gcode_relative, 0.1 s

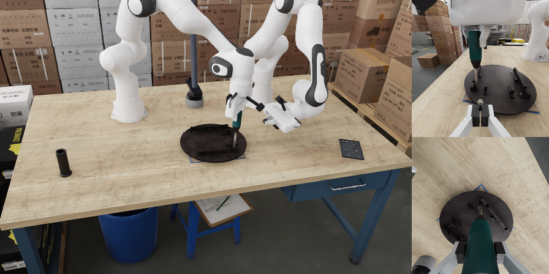R 486 68 202, -1 0 -100, 74 -67 0, 36. L 457 220 137, 10 -98 -15, -100 -10 0, 2. Camera 1710 -426 961, -80 23 -56, 26 97 4

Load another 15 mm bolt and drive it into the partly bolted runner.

T1 G91 G1 X0.3 Y-0.8 Z-0.1 A0.0 B0.0 C0.0 S26.6
T2 G91 G1 X0.0 Y0.0 Z0.0 A0.0 B0.0 C0.0 S0.1
